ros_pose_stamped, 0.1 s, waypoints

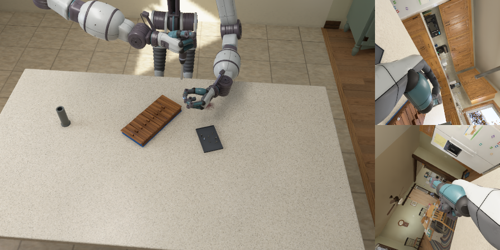R 546 175 510, -42 91 7, 90 42 -7, 0, tips 87 116 98, 31 49 86, 7 47 78. L 581 107 182, 15 -97 21, -99 -13 10, 0, tips 24 -49 133, 28 -65 136, 9 -55 86. Base. Camera 1721 210 1376, -63 -4 -77, -8 100 1
right_pose: {position: {x: 0.5460, y: 0.1747, z: 0.5100}, orientation: {x: -0.386, y: -0.562, z: -0.374, w: 0.629}}
right_gripper: {position: 0.0000}
right_thumb: {thumb_x: 0.0866, thumb_y: 0.1161, thumb_z: 0.0983}
right_index: {index_x: 0.0312, index_y: 0.0494, index_z: 0.0860}
right_middle: {middle_x: 0.0068, middle_y: 0.0472, middle_z: 0.0781}
left_pose: {position: {x: 0.5805, y: 0.1071, z: 0.1822}, orientation: {x: 0.496, y: -0.387, z: 0.564, w: 0.535}}
left_gripper: {position: 0.0000}
left_thumb: {thumb_x: 0.0237, thumb_y: -0.0494, thumb_z: 0.1333}
left_index: {index_x: 0.0278, index_y: -0.0649, index_z: 0.1355}
left_middle: {middle_x: 0.0091, middle_y: -0.0546, middle_z: 0.0858}
base: {forward: 0.0000, left: 0.0000, turn_left: 0.000}

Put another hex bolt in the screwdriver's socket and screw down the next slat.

right_pose: {position: {x: 0.5451, y: 0.1740, z: 0.5106}, orientation: {x: -0.384, y: -0.566, z: -0.373, w: 0.627}}
right_thumb: {thumb_x: 0.0834, thumb_y: 0.1182, thumb_z: 0.0983}
right_index: {index_x: 0.0323, index_y: 0.0510, index_z: 0.0839}
right_middle: {middle_x: 0.0072, middle_y: 0.0488, middle_z: 0.0749}
left_pose: {position: {x: 0.5804, y: 0.1079, z: 0.1815}, orientation: {x: 0.500, y: -0.387, z: 0.560, w: 0.535}}
left_gripper: {position: 0.0008}
left_thumb: {thumb_x: 0.0247, thumb_y: -0.0514, thumb_z: 0.1323}
left_index: {index_x: 0.0277, index_y: -0.0639, index_z: 0.1343}
left_middle: {middle_x: 0.0091, middle_y: -0.0546, middle_z: 0.0860}
